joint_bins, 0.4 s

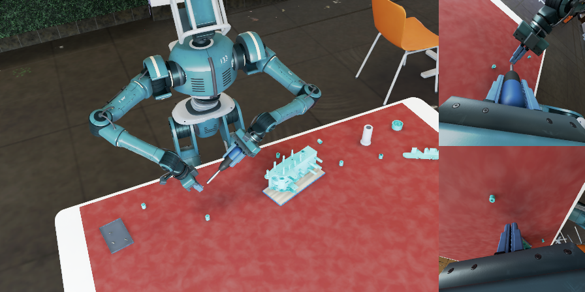R joints 88 58 -108 105 -74 52 126, 437 -193 141, 1 46 -89, -100 0 -1, 2. L joints 63 30 -68 103 -90 56 -6, 437 -56 240, 0 -77 -64, -92 -25 29, 35. Torso joints 424. Base. Camera 1618 -460 1454, -71 22 -67, 36 93 -7

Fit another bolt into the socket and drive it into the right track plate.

128 126 128 130 126 127 132 0 128 128 128 128 128 128 128 0 128 128 128 128
